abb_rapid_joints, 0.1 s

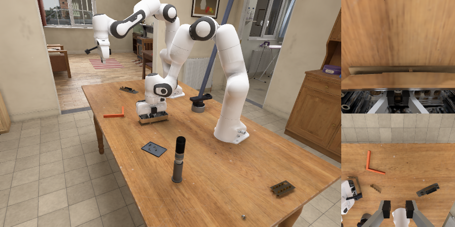R joints -1 -1 4 120 0 61 4, 600 -329 329, 0 0 -100, 0 -100 0, 24. L joints 48 25 -1 138 3 17 -49, 396 13 33, 0 0 -100, -100 4 0, 12. Camera 879 1028 630, -47 -76 -45, -87 50 6
T_ROB_R: MoveAbsJ [-0.7,-1.0,4.1,120.2,-0.2,61.0,3.6], vmax, fine, tool0;
T_ROB_R: g_MoveTo 24.2;
T_ROB_L: MoveAbsJ [47.8,25.1,-1.5,138.4,2.7,17.0,-48.8], vmax, fine, tool0;
T_ROB_L: g_MoveTo 12.4;

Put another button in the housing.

T_ROB_L: MoveAbsJ [46.9,25.0,-0.7,138.4,1.6,16.9,-48.1], vmax, fine, tool0;
T_ROB_L: g_MoveTo 0.4;
